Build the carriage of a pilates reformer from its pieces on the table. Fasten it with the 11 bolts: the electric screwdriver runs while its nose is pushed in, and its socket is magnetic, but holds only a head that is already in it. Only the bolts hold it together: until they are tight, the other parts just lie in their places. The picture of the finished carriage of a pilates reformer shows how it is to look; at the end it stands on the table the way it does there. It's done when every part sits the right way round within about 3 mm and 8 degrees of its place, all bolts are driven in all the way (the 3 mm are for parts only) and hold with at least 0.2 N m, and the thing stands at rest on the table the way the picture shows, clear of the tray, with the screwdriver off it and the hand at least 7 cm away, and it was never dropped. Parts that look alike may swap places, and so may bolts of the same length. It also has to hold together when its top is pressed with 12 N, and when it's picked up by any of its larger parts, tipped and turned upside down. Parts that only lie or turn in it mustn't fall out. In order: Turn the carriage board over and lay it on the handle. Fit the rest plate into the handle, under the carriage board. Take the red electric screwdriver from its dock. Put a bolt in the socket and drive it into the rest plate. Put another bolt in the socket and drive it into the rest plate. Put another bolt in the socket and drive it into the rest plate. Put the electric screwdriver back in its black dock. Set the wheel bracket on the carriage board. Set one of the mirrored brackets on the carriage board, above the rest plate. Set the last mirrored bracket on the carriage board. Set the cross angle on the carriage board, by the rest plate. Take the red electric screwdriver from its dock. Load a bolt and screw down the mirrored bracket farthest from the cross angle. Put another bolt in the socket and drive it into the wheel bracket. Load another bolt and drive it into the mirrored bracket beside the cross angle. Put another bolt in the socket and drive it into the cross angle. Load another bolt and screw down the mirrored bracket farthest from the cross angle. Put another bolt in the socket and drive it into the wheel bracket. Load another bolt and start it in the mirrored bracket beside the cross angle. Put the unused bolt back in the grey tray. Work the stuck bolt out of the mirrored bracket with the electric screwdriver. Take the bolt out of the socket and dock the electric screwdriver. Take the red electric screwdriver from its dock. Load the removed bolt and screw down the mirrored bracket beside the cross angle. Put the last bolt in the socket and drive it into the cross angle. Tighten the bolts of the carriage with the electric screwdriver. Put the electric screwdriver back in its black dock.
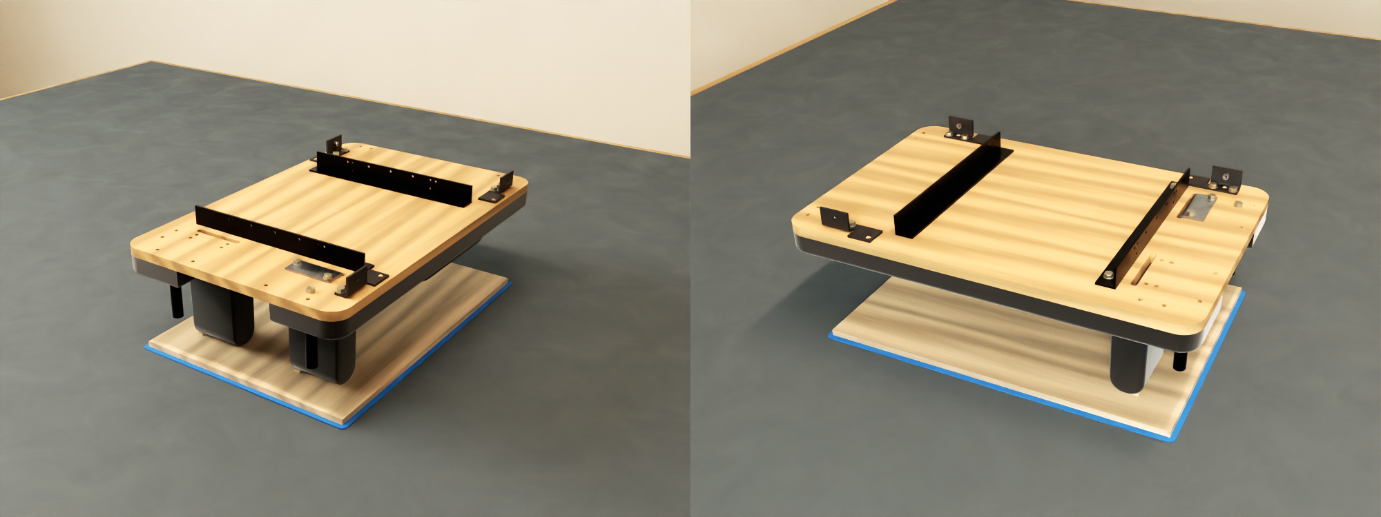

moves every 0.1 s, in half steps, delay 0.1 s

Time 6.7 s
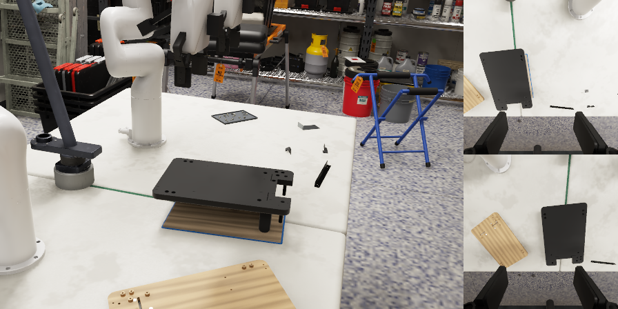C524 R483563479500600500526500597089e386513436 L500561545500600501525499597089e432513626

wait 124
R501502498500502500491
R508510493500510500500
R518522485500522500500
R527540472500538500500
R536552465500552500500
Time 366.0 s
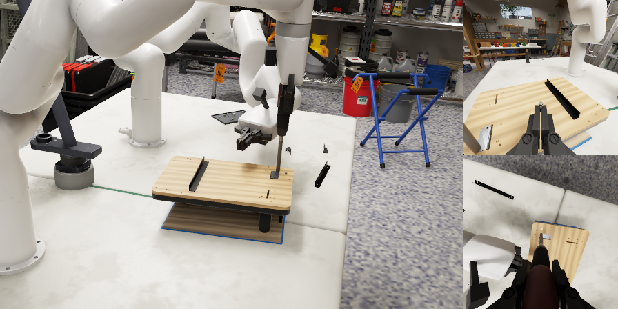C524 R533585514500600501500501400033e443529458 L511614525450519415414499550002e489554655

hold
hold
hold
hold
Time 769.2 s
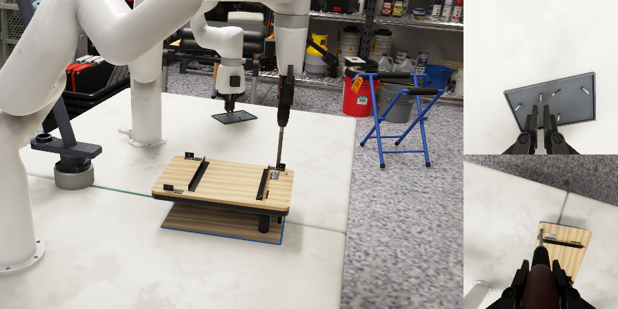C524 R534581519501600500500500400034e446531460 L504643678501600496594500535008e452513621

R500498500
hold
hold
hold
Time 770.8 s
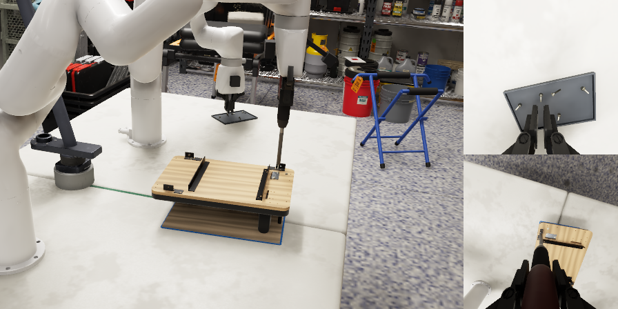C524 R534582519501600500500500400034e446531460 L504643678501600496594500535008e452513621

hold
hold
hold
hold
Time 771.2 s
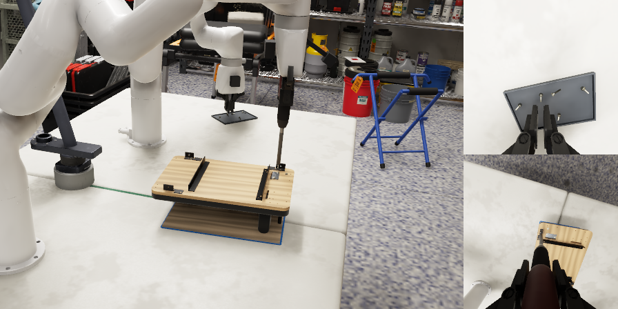C524 R534582519501600500500500400034e446531460 L504643678501600496594500535008e452513621

hold
hold
hold
hold
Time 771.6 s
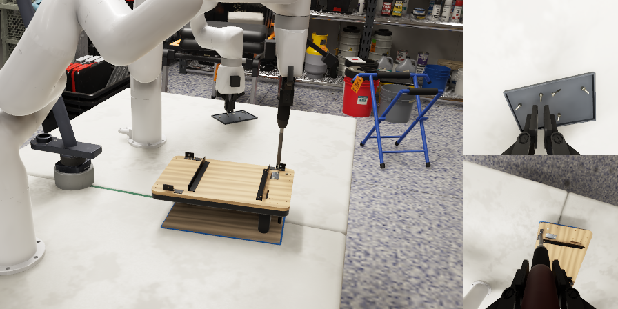C524 R534582519501600500500500400034e446531460 L504643678501600496594500535008e452513621

hold
hold
hold
hold
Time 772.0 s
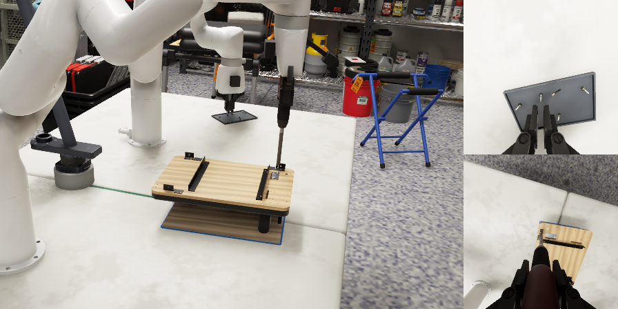C524 R534582519501600500500500400034e446531460 L504643678501600496594500535008e452513621

hold
R500496500
hold
R501494498
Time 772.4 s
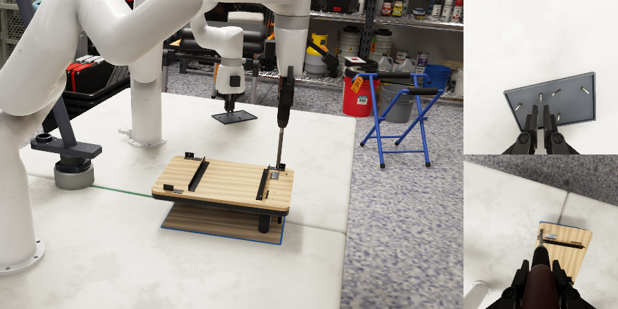C524 R534581519501600500500500400034e446531460 L504643678501600496594500535008e452513621

R498496499
R498498499
R498504499
R499508497
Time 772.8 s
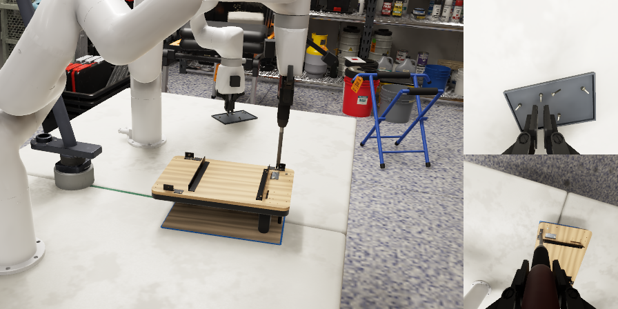C524 R533582519501600500500500400034e445531459 L504643678501600496594500535008e452513621

R500508500
R500498500
hold
hold
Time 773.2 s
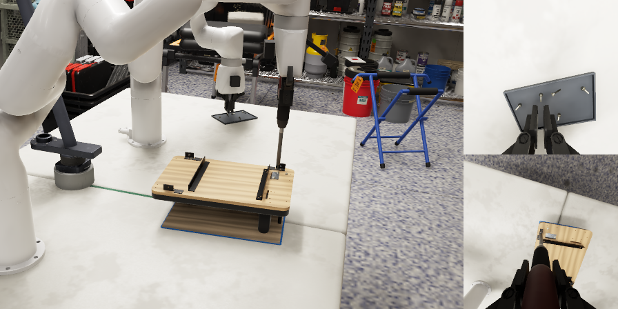C524 R533582519501600500500500400034e445531459 L504643678501600496594500535008e452513621

hold
hold
hold
hold
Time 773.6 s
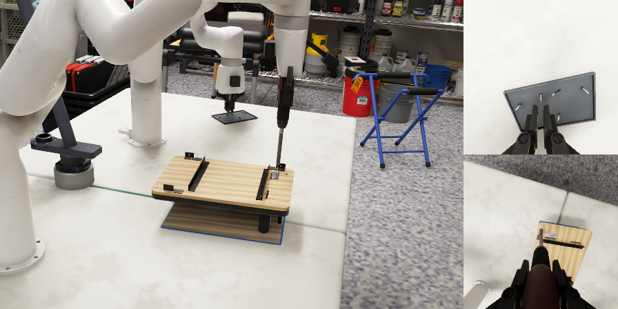C524 R533582519501600500500500400034e445531459 L504643678501600496594500535008e452513621

hold
hold
hold
hold
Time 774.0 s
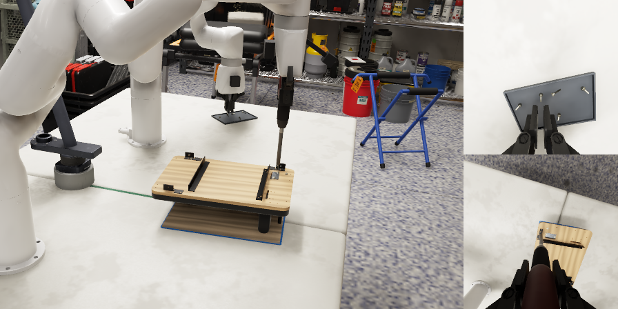C524 R533582519501600500500500400034e445531459 L504643678501600496594500535008e452513621

hold
hold
hold
hold
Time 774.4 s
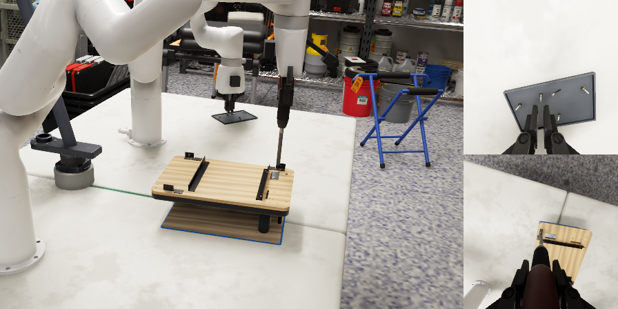C524 R533582519501600500500500400034e445531459 L504643678501600496594500535008e452513621

hold
hold
hold
hold
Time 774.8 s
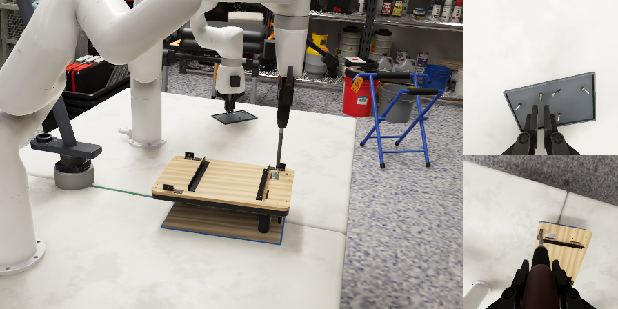C524 R533582519501600500500500400034e445531459 L504643678501600496594500535008e452513621

hold
hold
hold
hold
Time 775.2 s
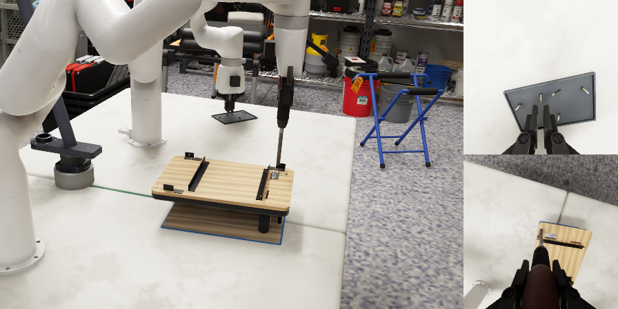C524 R533582519501600500500500400034e445531459 L504643678501600496594500535008e452513621

hold
hold
hold
hold
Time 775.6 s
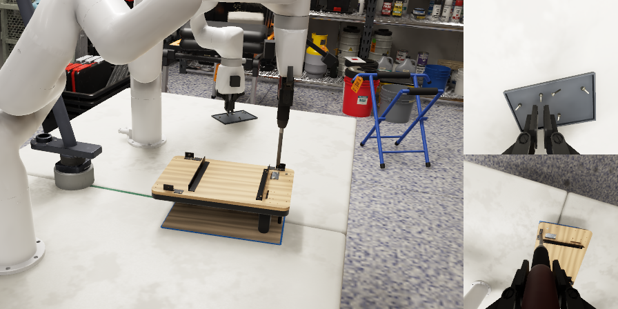C524 R533582519501600500500500400034e445531459 L504643678501600496594500535008e452513621

hold
hold
hold
R500496500
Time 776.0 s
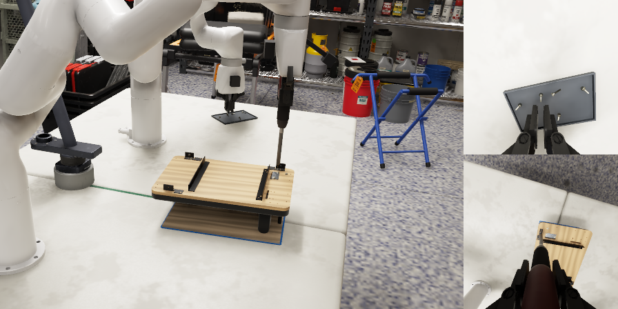C524 R533582519501600500500500400034e445531459 L504643678501600496594500535008e452513621

R500494500
R500494500
hold
R498500499
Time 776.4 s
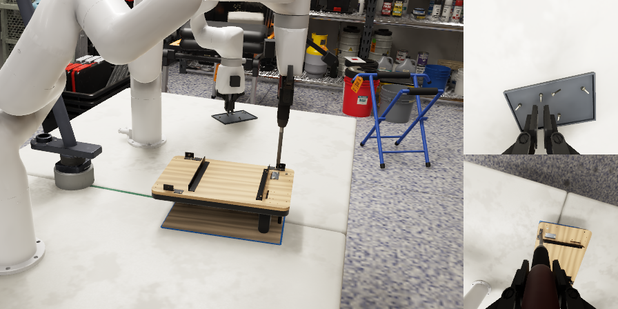C524 R533581519501600500500500400034e445531460 L504643678501600496594500535008e452513621

R498504499
R498506499
R499508502
R500506500
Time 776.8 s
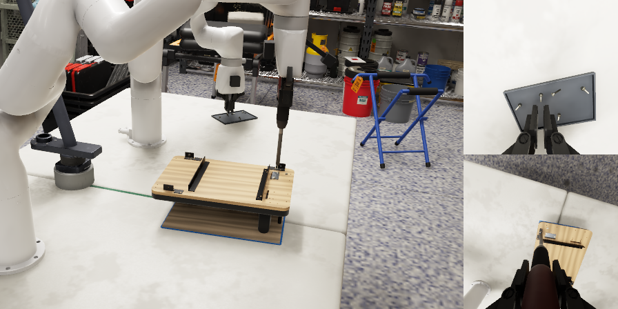C524 R533582519501600500500500400034e445531459 L504643678501600496594500535008e452513621

R500506500
R500506500
R500504500
hold
